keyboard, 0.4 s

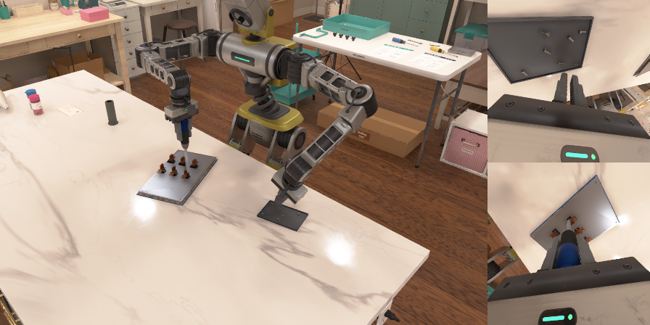R -213 727 1300, 1 100 -1, -71 0 -70, 31. L 127 876 1131, -17 87 46, -68 -44 58, 8. Base. Camera 1683, 0 54 84, 100 0 0

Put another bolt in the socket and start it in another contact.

R> x31 L> d49 f5 s28 k2 q19 l23
